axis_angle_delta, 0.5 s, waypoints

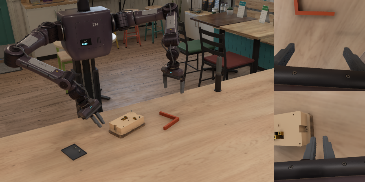R 514 -106 841, 26 42 -87, 37 -87 -31, 14. L 466 353 912, 0 1 -100, -94 -34 0, 109. Base. Camera 1919 -507 1662, -84 36 -41, 42 91 -5

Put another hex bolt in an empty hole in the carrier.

right position: 6.2 -11.4 -1.5; rotation: -0.49 0.72 -0.49 35.0
left position: 0.0 0.0 0.0; rotation: 0.89 0.44 0.13 0.1
base: 0.0 0.0 0.0
